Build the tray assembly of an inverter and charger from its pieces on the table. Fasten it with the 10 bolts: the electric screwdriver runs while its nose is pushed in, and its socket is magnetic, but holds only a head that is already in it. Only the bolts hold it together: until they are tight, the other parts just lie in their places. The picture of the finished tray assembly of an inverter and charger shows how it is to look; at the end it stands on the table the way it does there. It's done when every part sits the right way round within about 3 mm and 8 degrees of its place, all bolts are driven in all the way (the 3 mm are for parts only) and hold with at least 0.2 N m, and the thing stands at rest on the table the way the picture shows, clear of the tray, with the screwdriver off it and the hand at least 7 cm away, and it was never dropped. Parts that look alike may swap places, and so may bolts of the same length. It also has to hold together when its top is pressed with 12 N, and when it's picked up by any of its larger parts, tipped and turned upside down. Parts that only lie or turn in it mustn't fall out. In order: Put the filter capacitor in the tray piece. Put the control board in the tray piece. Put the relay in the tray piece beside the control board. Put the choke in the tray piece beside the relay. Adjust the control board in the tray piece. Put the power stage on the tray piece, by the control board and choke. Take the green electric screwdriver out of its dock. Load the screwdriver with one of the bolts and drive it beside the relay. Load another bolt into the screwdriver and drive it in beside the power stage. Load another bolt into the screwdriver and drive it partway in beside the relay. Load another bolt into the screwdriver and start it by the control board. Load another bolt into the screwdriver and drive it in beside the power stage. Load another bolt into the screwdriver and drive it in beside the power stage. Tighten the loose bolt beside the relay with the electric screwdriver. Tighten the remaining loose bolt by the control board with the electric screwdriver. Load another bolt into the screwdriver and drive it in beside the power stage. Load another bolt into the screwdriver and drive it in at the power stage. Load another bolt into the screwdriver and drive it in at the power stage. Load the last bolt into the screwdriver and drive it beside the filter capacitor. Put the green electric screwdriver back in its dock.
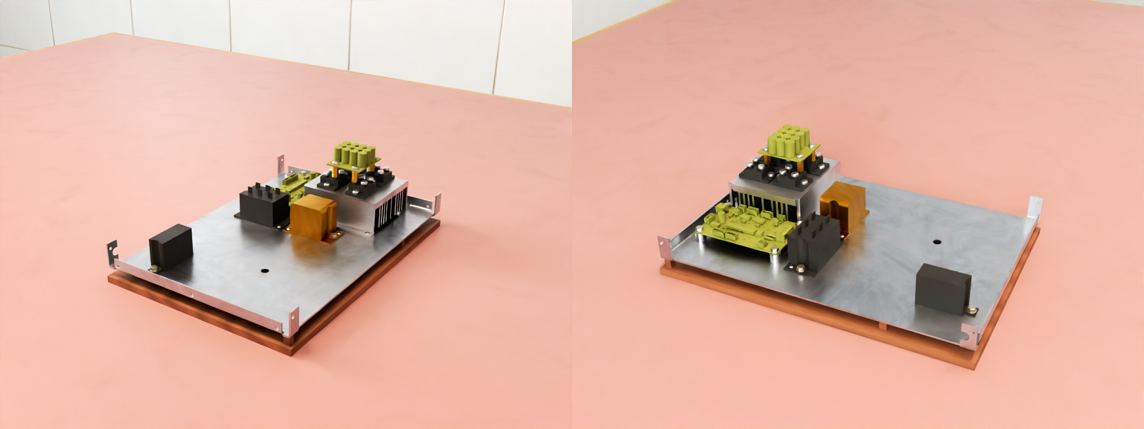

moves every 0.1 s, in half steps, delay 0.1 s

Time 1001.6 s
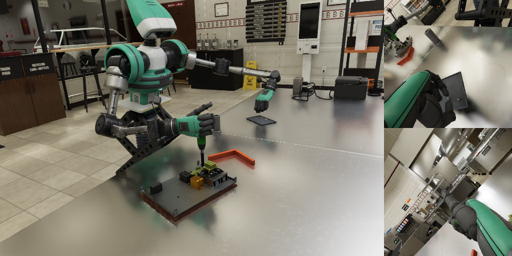C518 R515565486588494548547489412000t566595580i522544576m505541575r488540573l471545575e402587541 L592609631500600500578500563003t517466607i518439608m507457575r490459566l479461560e542547681

hold
hold
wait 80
R500496500 L497502504
R500490500 L494508507
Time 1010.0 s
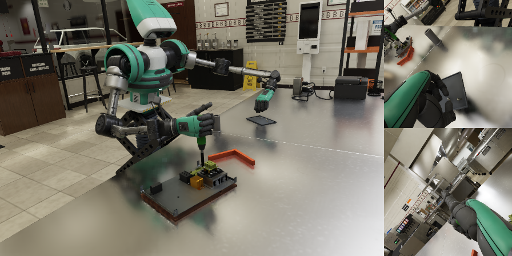C518 R515565486588494548547489412000t566595580i522544576m505541575r488540573l471545575e402587541 L592610631500600500578500563003t517466607i518439608m507457575r490459566l479461560e542547682

R500484500e490490490 L491516513
R500480502 L490520518
L491522516
L494522509
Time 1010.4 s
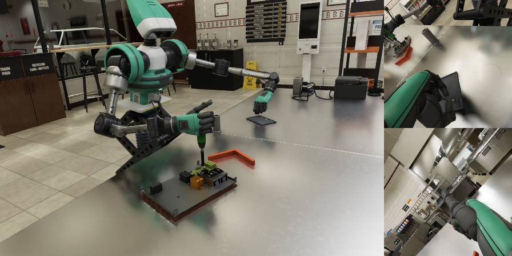C518 R515562486588494548547489412000t566595580i522544576m505541575r488540573l471545575e401586540 L590614634500600500578500563003t517466607i518439608m507457575r490459566l479461560e541549685

R500498500 L497516504
L500512500
L500506500
hold
